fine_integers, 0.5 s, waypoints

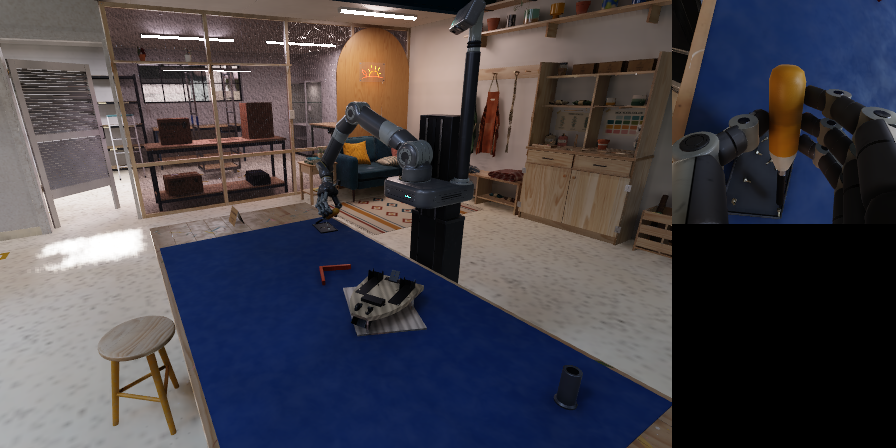R 227 -440 102, 22 61 -76, 95 7 32, 28, tips 0 -26 175, 30 26 178, 0 26 178, -30 26 178. Base. Camera 1134 1188 690, -47 -82 -33, -86 50 -2
22742,-43966,10185,-17628,-21053,-9395,2794,0,-2560,17455,3034,2566,17766,0,2564,17761,-3034,2552,17758,0,0,0

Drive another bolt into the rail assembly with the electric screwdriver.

24455,-43698,10219,-18000,-20239,-6990,1303,0,-294,16535,3034,1233,17335,0,1557,17461,-3034,1196,17354,0,0,-1
